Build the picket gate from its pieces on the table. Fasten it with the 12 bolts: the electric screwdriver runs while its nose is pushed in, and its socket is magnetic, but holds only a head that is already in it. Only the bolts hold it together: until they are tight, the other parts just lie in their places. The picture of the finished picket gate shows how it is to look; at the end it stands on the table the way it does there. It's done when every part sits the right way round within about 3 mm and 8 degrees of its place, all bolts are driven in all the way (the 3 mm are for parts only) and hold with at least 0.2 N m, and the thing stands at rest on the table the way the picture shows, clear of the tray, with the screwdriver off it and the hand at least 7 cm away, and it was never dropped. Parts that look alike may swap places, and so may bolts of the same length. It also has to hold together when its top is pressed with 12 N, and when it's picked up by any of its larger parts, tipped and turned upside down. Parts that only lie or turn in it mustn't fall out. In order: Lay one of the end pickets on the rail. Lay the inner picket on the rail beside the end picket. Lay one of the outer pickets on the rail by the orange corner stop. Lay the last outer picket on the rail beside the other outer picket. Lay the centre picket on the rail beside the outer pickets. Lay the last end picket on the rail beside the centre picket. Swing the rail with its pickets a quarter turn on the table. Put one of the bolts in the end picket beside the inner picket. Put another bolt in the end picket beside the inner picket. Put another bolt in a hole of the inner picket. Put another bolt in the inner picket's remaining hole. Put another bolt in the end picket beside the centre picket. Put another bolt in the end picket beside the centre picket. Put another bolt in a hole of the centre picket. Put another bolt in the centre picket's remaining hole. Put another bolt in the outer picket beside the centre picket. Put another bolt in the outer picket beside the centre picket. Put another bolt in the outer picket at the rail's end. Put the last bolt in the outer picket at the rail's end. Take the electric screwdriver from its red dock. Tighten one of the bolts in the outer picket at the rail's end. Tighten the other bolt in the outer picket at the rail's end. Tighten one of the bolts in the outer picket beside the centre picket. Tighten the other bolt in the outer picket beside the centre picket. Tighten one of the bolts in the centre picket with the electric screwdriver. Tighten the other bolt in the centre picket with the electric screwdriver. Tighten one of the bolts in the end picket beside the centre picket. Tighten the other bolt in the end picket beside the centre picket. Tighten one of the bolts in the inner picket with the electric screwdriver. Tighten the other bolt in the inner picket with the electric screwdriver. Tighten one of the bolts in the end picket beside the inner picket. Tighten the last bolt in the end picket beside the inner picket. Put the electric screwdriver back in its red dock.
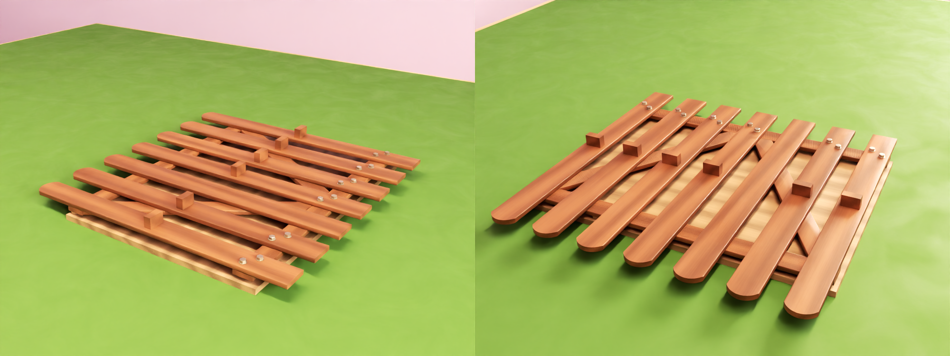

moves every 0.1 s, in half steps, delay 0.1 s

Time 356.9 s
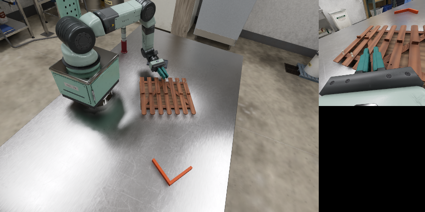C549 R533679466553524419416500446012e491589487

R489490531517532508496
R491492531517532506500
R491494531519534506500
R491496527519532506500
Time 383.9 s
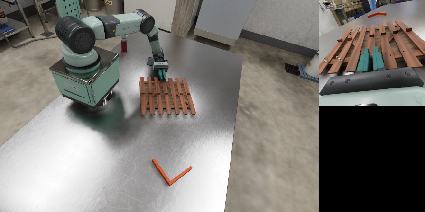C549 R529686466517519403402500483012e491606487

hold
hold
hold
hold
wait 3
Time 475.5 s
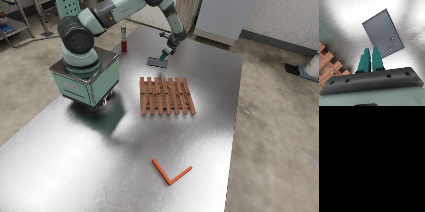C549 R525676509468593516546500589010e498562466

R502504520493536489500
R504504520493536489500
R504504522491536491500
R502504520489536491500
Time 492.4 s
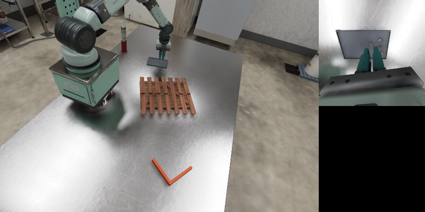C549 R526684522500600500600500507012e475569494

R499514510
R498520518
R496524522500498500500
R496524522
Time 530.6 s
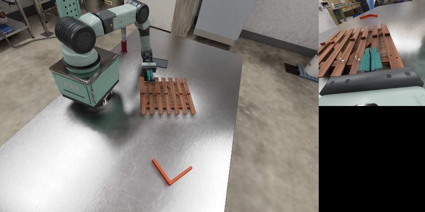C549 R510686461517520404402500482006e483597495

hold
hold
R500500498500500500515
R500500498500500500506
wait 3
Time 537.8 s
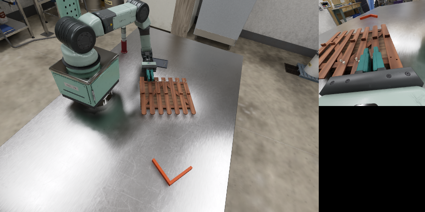C549 R510683461517520404402500482012e483595494

R510476519510520501500
R511482525516526502500
R513484529518530502500
R511488531518532500500
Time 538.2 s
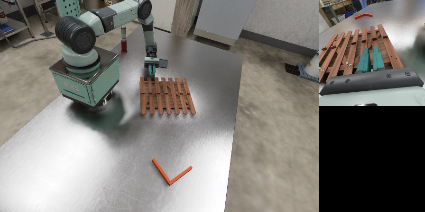C549 R511678465505528404400500495012e486590491

R511492529518534498500
R513492531520534498500
R513494531520532498500
R513494531520532496500
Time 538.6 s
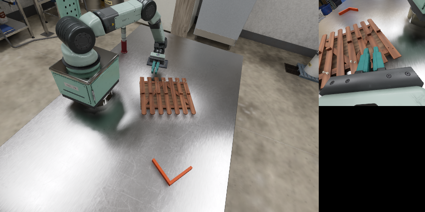C549 R514676471483541410402500519012e492588485

R511496529520534496500
R511496531520534494500
R511496533519532492500
R512498535517532492500
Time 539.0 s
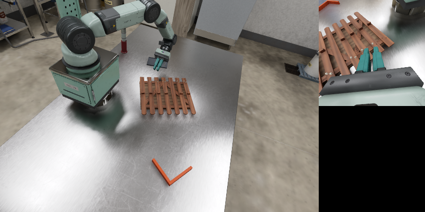C549 R516675478464554424409498542012e497587480

R513498533517534492500
R513500533517534490500
R515500531517534488500
R515500531517532488500
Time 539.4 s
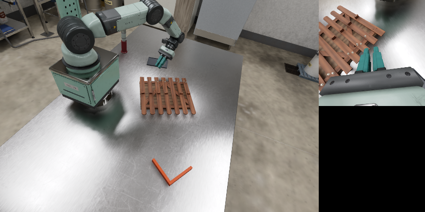C549 R519675485452565441421497562012e501587475

R515500531517532486500
R511500531515532486500
R511500531515534486500
R513502533515534484500
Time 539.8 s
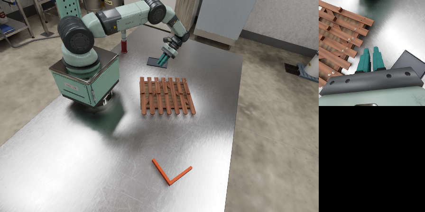C549 R522675492447575461437496578012e503583470

R513502533513534485500
R513504533512534483500
R513502531512532483500
R513502533510532483500
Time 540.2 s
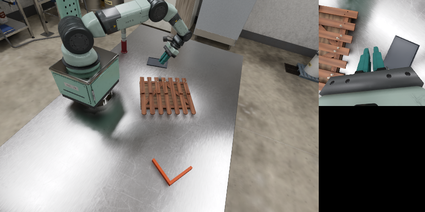C549 R524675498449584482458494590012e504578466

R511502533508532481500
R513502533508534481500
R513502533508532481500
R513504531506532479500
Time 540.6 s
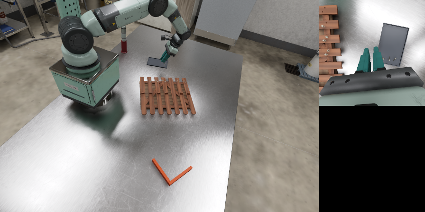C549 R527676505458591499479492597012e503571464

R511504531504532480500
R511504531504532480500
R513506533502532480500
R513506533502532480500
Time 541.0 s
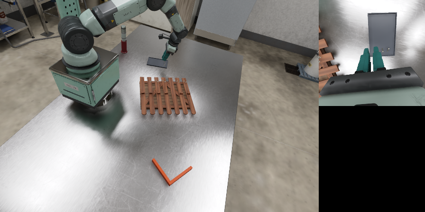C549 R530677512473596510501490599012e500566466

R513508533500532480500
R513510535500532480500
R513512533498530480500
R513514529496528480500
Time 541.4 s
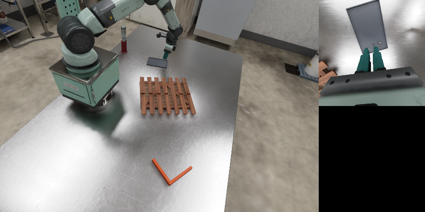C549 R532678519490598515523488597012e495563472

R509516525496524484500
R506520520497520488500
R505520510497512492500
R500520504
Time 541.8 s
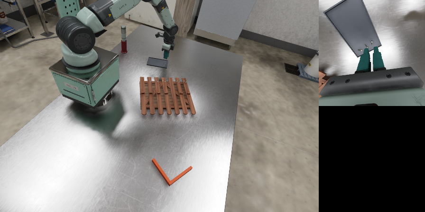C549 R535682524504599513538486591012e489565480

hold
R500504500
hold
hold
hold
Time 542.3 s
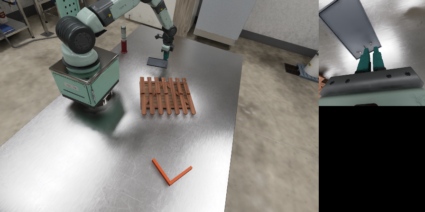C549 R535684525506599512540486591012e489567482

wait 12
R498502500
R498506502
R492512505
R485518510500502500500
R479522512500504500500
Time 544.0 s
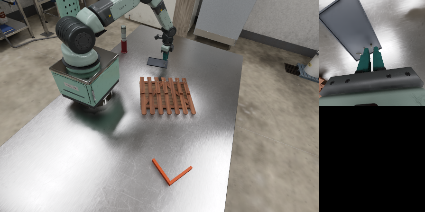C549 R534686525506599512540486591012e489568482

R481522512
R485518510
R493514507
R498510502
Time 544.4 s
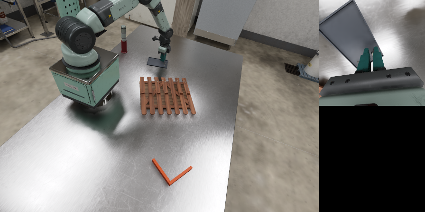C549 R530690528506599512542486590012e487570485

hold
R500500500
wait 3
R500502500
R500504500
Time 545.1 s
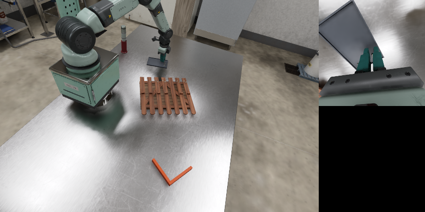C549 R530691528506599512541486590012e487571485

R500508500500502500500
R500508500
R500506500
R502502500
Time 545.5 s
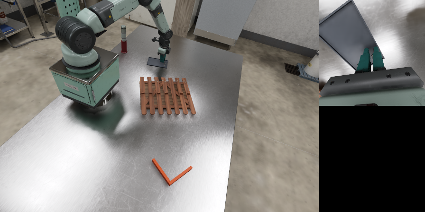C549 R530692528506599512542486590012e487572486

R502502500
R500504500
hold
R500500500
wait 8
R500500500500500500488
hold
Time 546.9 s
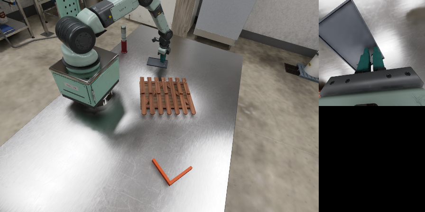C549 R530693528506599512542486590012e487572486

hold
hold
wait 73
R500498500
R500490500
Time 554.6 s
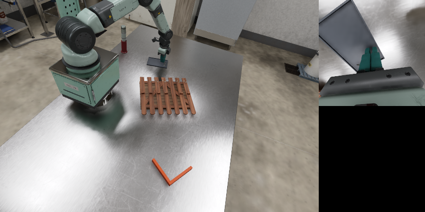C549 R530693528506599512542486590006e487572486

R500478498502498500500
R497468494502494502500
R495464486503488506500
R488470477501480514500
